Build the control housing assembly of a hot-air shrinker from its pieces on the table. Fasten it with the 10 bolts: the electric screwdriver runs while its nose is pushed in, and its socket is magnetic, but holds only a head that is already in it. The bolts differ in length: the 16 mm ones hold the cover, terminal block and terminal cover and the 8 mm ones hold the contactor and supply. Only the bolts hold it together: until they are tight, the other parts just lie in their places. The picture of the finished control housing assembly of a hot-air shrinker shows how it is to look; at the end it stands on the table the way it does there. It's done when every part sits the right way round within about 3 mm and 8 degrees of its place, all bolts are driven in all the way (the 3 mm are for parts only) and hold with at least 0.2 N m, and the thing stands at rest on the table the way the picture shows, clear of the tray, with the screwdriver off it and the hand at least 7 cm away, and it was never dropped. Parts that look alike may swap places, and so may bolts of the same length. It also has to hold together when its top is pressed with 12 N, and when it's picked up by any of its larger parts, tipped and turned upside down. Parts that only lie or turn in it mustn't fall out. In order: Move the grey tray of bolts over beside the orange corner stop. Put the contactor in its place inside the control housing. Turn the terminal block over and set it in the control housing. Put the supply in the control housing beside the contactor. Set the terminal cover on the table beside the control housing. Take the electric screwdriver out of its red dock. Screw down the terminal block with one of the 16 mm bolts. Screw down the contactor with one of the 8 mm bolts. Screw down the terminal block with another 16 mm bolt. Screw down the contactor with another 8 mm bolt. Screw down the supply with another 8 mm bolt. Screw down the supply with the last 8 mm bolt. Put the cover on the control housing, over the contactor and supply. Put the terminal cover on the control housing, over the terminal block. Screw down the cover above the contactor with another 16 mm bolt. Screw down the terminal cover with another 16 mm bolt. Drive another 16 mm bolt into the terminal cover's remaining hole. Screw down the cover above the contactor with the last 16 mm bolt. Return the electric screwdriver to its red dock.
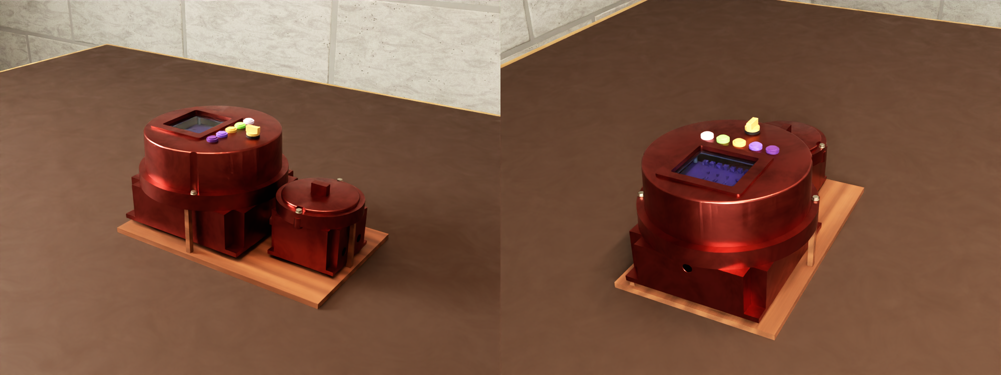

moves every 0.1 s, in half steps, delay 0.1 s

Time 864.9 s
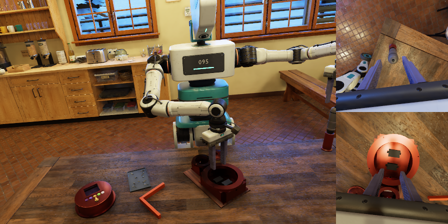C523 R539650447500600500414500449047e472588481 L688614496501600500549500413060e674567567

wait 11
R500496500 L500496500
hold
hold
hold
hold
hold
hold
hold
hold
L500502500
L500510500
L502520500
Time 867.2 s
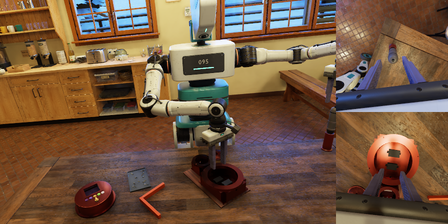C523 R539650447500600500414500449047e472588481 L688614496501600500549500413060e674567567

L502534498e499488508
L501548496
L501558496
L501562496
L500564500
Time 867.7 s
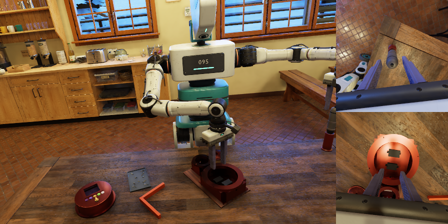C523 R539650447500600500414500449047e472588481 L688626495500600500549500413060e674565569

L500564500
L500564500
L500560500e500504498
L500550500
L500534500
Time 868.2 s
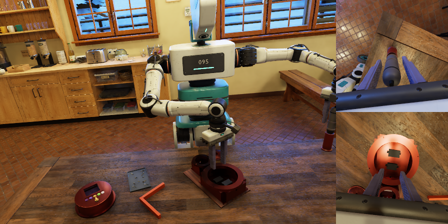C523 R539649447500600500414500449047e472588481 L688643495500600500549500413060e674565568

L500520500
L500510500
hold
hold
L498500500500502500460
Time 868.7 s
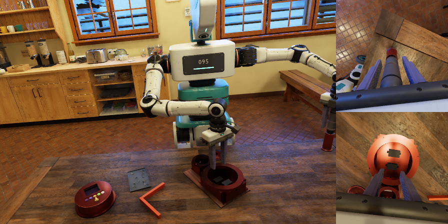C523 R539650447500600500414500449047e472588481 L688647495501600500549500413060e674565567

L498500500500502500460
L500500500500500500460
hold
hold
L500500500500500500461
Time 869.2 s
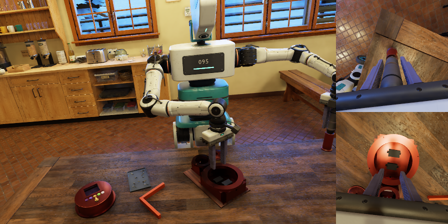C523 R539650447500600500414500449047e472588481 L688647495501600500548500412036e674565568

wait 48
R500500500500500500462
R490500502502504500500 L500496498
R476498504504510497500 L500492498
R453494508505522495500 L500478498
R429492511505532495500 L500464500
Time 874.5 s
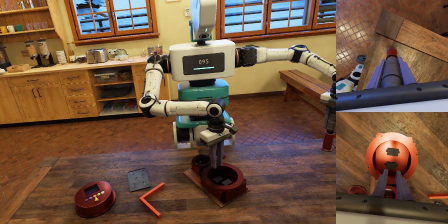C523 R536649447501600502411502454007e466588482 L688647495500600500548500412036e674565568

R415494515507538495500 L498450502
R412494518511540494500 L500440502e499506506
R407498516513542496500 L500436500
R403504517513542496500 L498434500
R405508515512542498500 L498432498
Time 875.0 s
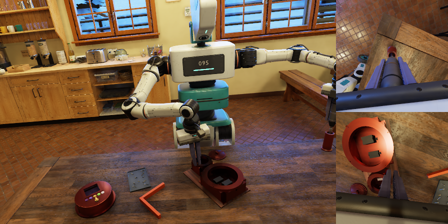C523 R509648452509599509401510495007e443592491 L688630495501600500548500412036e674565569

R407514516514542498500 L498436500
R409518516514540498500 L487442496
R409522516514540500500 L468446493
R407528516514540500500 L445456487e503504485
R403532517516540499500 L426470483
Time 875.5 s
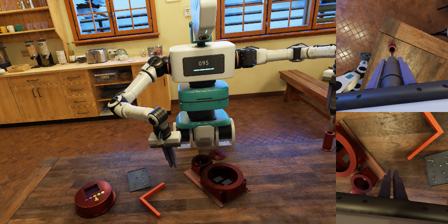C523 R486653456516597516406510531007e427592505 L683616494501600500548499412036e674565567

R407536514516540501500 L413476481
R411538514514538501500 L407478480
R419538514513534502500 L405480478
R427538513513530502500 L407480480
R447528509511522502500 L411480479
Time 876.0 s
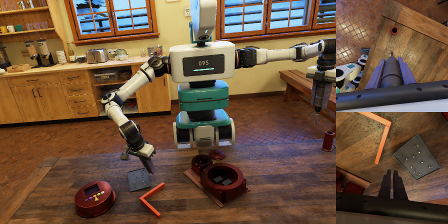C523 R462663460523595523423503563007e419591515 L659610489501600500548499412036e676562558

R467516506506514501500 L417482480
R484508503 L438486485
L462490492
L483494497
L494496499
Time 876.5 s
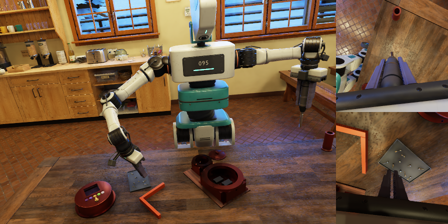C523 R455666461524594525429500570007e418591516 L642607485501600500548500412036e677559548

hold
hold
hold
hold
L500498500
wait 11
R500504500 L500502500
hold
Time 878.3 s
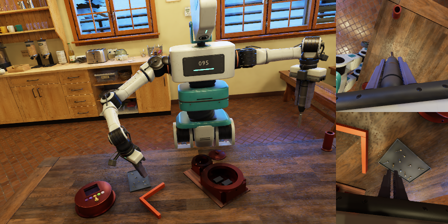C523 R456666461524594525429500570007e418591516 L642607485501600500548500412036e677559548

hold
hold
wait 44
R500504500
R500510502
R501518504500502500500
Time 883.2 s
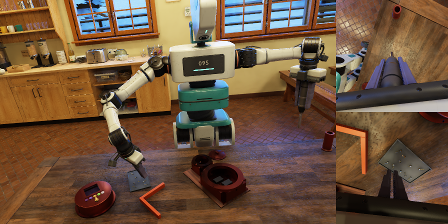C523 R456667461524594525429500570007e418592516 L642607485501600500548500412036e677559548

R501526504
R503526504
R503520504
R502516502
R500512500
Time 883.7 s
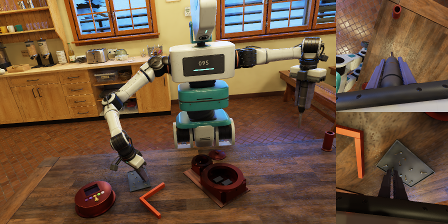C523 R456673462524594525429500571007e419594516 L642607485501600500548500412036e677559548

R500510500
R500506500
R500508500
R500508500500500502493
hold
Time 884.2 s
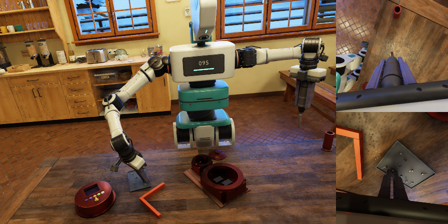C523 R456674462524594525429500571007e419594516 L642607485500600500548500412036e677559548

hold
hold
hold
hold
hold
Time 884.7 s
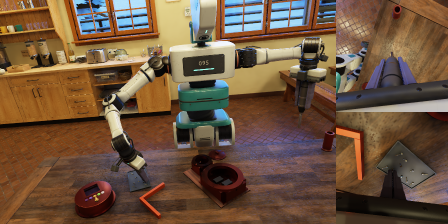C523 R456674462524594524429500571002e420594516 L642607485500600500548500412036e677559548

hold
hold
hold
hold
hold
hold
hold
hold
hold
R498508502500500500500
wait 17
R498506502 L496496499
R498504502 L483494497
R496496503 L465492496
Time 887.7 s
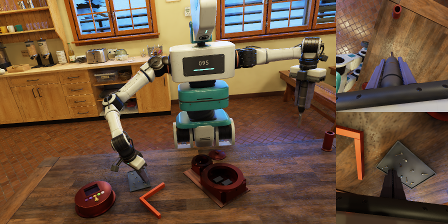C523 R456674462524594524429500570002e419594516 L641607485500600500548500412036e677559547

R496484499 L442492496
R501468496497496496500 L422490496
R516460497494486491500 L408488494
R533460500489476484500 L399488493500500502500
R556468506483462475500 L395490494
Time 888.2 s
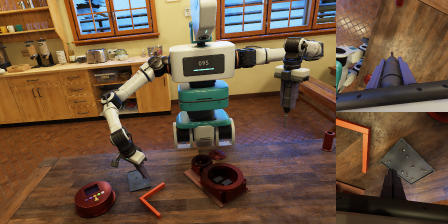C523 R461665461529593521421511560002e417592517 L616604483501600500548499412036e674555530

R576474515478452467500 L397488494e467470406
R587476519473448464500 L399488493
R587476519469448463500 L399488493
R587476521467448463500 L397488494e440470411
R587476519465450465500 L397486494
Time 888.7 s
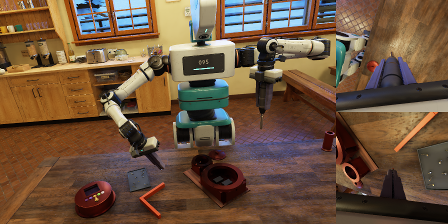C523 R485658467549586516413548507002e416593522 L588602481501600500548500412036e661547504

R587476519462450466500 L398488496
R587474519458452467500 L399488493
R585476520456454469500 L401488493
R586476517454456470500 L401488491e413472446
R589476519452456470500 L401488491
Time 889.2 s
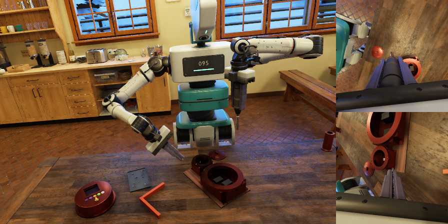C523 R506652471565575509436561454002e417598525 L563599480501600500548500412036e637540484

R587476519450458470500 L406494494
R587476519446462473500 L424504495
R584474518445464475500 L446512495
R587472519443466476500 L471516497
R585474520443468476500 L490516500
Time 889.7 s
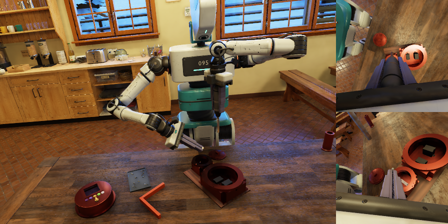C523 R530645477580560501475536410002e422606528 L545601479500600500548500412036e620539477

R578476519445472477500 L500512500
R566478515452476482500
R546484510465484488500 L500500500
R530490507480490491500
R513496504491496495500
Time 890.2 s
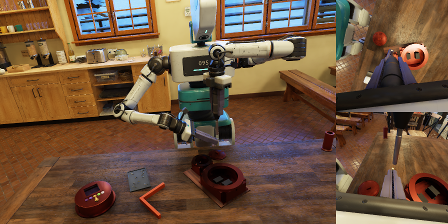C523 R546640480588547497496501400002e428613529 L545603479500600500548500412036e620540476

R502498502
hold
hold
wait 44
L502500500500502500500
L505504503500510500500
